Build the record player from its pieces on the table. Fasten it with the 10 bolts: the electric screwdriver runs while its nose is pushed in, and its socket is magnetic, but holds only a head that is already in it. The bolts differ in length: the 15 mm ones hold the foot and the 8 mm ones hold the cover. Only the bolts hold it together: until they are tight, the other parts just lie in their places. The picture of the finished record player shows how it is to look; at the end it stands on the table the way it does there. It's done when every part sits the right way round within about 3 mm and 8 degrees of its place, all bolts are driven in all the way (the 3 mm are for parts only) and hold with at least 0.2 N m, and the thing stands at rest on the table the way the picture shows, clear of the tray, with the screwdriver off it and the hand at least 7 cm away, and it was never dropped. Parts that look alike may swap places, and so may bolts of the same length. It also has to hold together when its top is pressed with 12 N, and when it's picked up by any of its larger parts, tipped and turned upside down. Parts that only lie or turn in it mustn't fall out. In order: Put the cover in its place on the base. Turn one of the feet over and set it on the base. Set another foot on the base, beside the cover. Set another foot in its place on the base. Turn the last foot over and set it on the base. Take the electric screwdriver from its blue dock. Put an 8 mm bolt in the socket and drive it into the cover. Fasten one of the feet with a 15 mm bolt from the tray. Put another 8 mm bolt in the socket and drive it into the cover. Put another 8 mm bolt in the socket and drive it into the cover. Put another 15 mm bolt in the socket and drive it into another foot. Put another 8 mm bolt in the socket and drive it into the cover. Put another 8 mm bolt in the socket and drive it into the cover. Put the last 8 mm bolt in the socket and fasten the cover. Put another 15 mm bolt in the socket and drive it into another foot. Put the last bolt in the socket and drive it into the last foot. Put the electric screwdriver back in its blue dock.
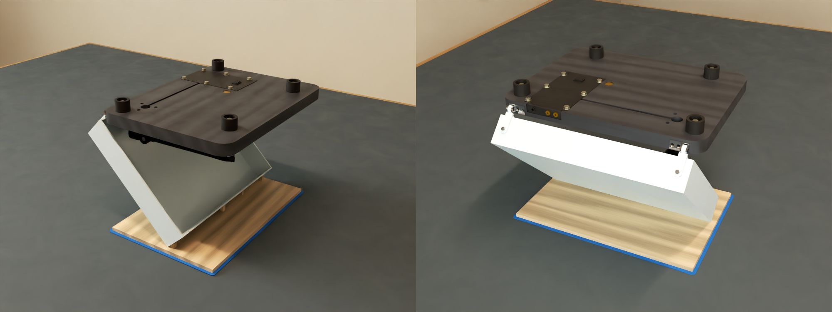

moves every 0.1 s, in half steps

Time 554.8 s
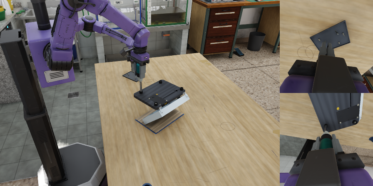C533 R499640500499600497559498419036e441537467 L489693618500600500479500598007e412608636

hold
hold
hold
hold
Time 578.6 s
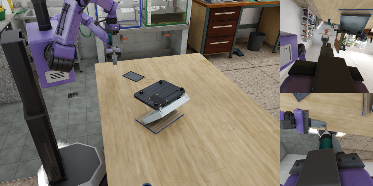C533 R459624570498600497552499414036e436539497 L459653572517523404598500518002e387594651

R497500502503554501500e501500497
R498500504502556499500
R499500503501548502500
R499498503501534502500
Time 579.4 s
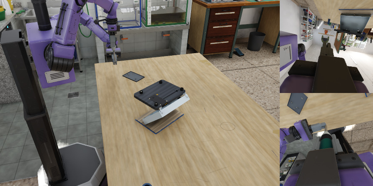C533 R459624571497600498518499402036e434539498 L459653572517523404598500518002e387594652

hold
hold
L499500498500500500514
L499500498500500500509
hold
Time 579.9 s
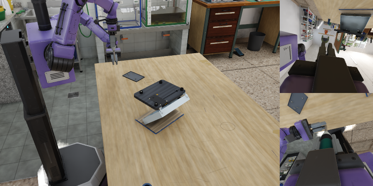C533 R458624571497600499518499402035e434539497 L459653572517523404598500518011e387594652

hold
R499494498 L500500500
R499484498
R502476499
R502468499e508498487
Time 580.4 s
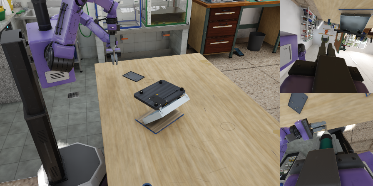C533 R458623571497600499518499402035e434538497 L459653572517523404598500518011e387594651

R502470499
hold
hold
hold
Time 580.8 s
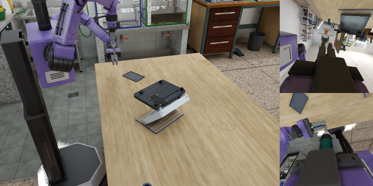C533 R459619570497600499518499402035e435538495 L459653572517523404598500518011e387594651

hold
hold
hold
hold
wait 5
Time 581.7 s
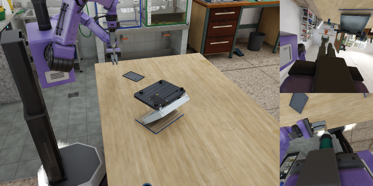C533 R459619570497600499518499402035e435538495 L459653572517523404598500518011e387594651

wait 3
R501498497 L498500501
R504498492500498500500 L497502507
R512498482500496500500 L497506514
R527498465500494500500 L498512526506500501500
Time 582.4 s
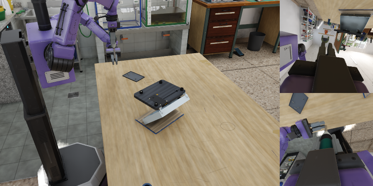C533 R460619569497600499519499402035e436538495 L459653573517523404598500517011e387594652

R543502446500492500500 L499520537513500501503
R562506421500488500500e533498441 L504530545528502498500
R574512403500484500500 L511538548544506497495
R584514392500484500500 L521546549562510494500
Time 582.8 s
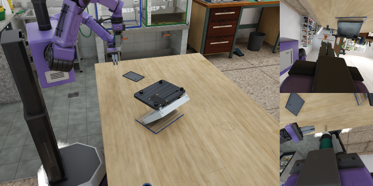C533 R469621558497600499525500403036e439538487 L459658579516536408599496516008e387591651

R586514388500482500500 L533552548574514491500
R586514388497482499500e539512418 L545558552582520485500
R584514389497482499500 L554562558584526481500
R585514391497482499500 L562568566583532480500
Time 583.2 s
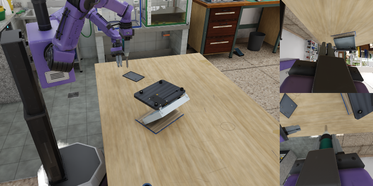C533 R482623541497600498534499406036e445539474 L466667587511569428599485502008e395580644

R587514390498482501500 L569572569581538481500
R586514388500482500500 L575574575578544483500
R586516385500482500500e531530421 L580576579576550484500
R585518384499482498500 L582578585574556488500
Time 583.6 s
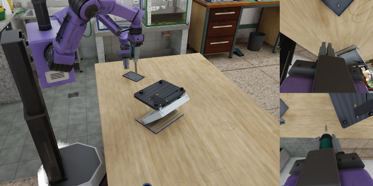C533 R495626525497600498543500410036e450542463 L477678598506591459594482472008e409575630

R585518384499482498500 L580578586569558492500
R586516385498482501500 L576574584564558495500
R584512389498482501500e524542435 L569566576554552497500
R582512393498482501500 L555550559543542500500
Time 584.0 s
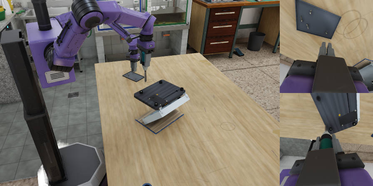C533 R508628507497600498552500414036e454548452 L488689611501599489581493442008e422583617

R578514401499484498500 L541534542530530501500
R565516417499486498500 L523520523519518499500
R549518437499490498500 L511510512509510499500
R532516461
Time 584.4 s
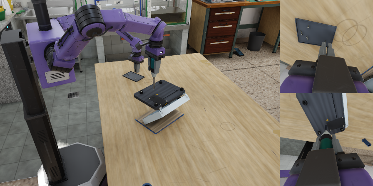C533 R518631495497600498558500418036e457554445 L493692615500600500574500433008e426589612

R518514480
R507508493500498500500 L498502501
hold
hold
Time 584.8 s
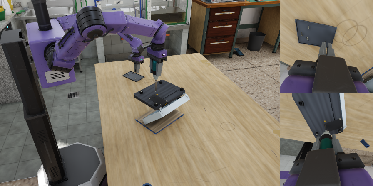C533 R519633493497600497559500419036e458555444 L493693615500600500574500433008e426590612

hold
hold
hold
hold
R500498500
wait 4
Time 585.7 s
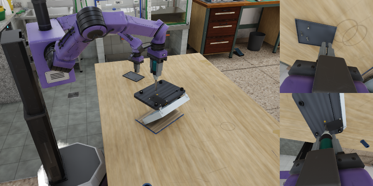C533 R519633493497600497559500419036e458555444 L493693615500600500574500433008e426590612

hold
hold
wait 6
R501502502
R502506503
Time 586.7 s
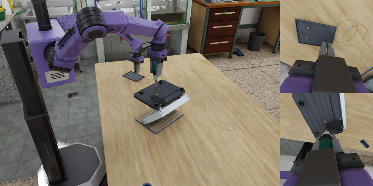C533 R519633493497600497559500419036e458555444 L493693615500600500574500433008e426590612

R503510505
R503512505
R502514503
R500514500
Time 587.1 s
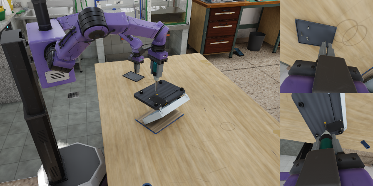C533 R520636494497600497559500419036e459556445 L493693615500600500574500433008e426590612

R500514500
R498514501e507508495
R498512501
R498510501
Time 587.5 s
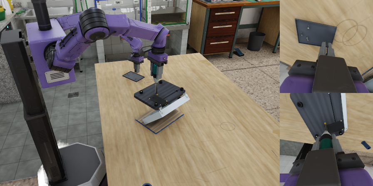C533 R520638494497600497559500419036e460557445 L493693615500600500574500433008e426590612

R500508500
R500506500
R498498501
hold
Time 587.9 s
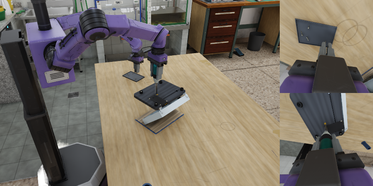C533 R520639494497600497559499419036e461557445 L492693615500600500574500433008e426590612

hold
hold
hold
hold
hold
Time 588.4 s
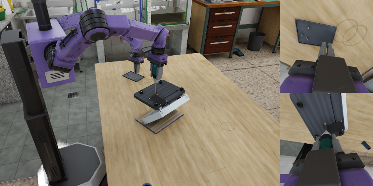C533 R520639494497600497559500419036e461557445 L493693615500600500574500433008e426590612

hold
R500498500
R500500500
R500502500
R498504501
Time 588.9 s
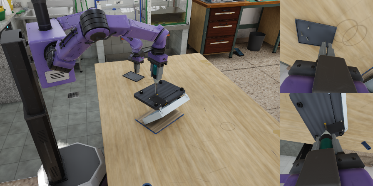C533 R520639494497600497559500419036e461557445 L493693615500600500574500433008e426590612

R498504501
R498504501
R500504500
R500498500
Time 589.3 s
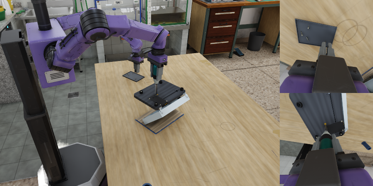C533 R520640494497600497559500419036e461557445 L493693615500600500574500433008e426590612

hold
hold
hold
hold
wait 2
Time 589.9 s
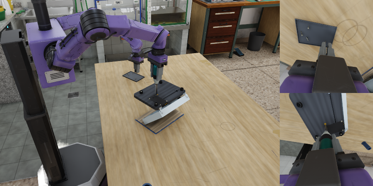C533 R520640494497600497559500419036e461557445 L493693615500600500574500433008e426590612

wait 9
R499500498
hold
hold
R497500499
hold
R496500498
R498500497
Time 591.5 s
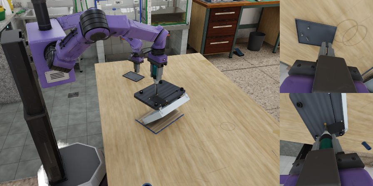C533 R520640494497600498559500419036e461557445 L493693615500600500574500433008e426590612

R499500496
R502500496
R504500499
R503500501
